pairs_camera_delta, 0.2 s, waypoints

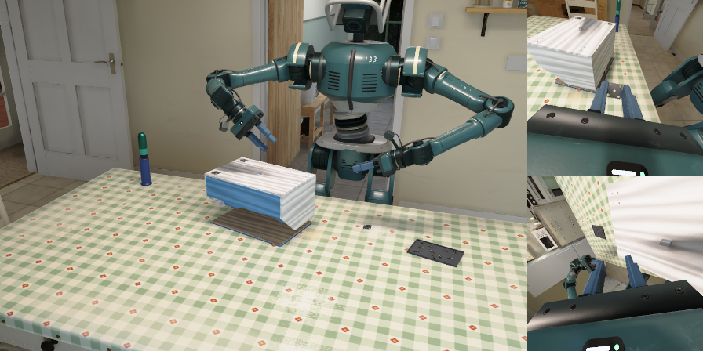R 15 -102 1529, 71 70 0, -57 58 58, 36. L 314 -26 1584, -84 21 49, 45 -21 87, 25. Base. Camera 757, 0 -93 -36

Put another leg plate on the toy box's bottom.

R: position x=+50 y=-14 z=-17 rotation rx=-7.0 ry=+3.5 rz=-13.1 | L: position x=-24 y=-33 z=-37 rotation rx=+7.5 ry=-8.5 rz=+12.2 grip=-5 | base forward=+0 left=+0 turn_left=+0.0
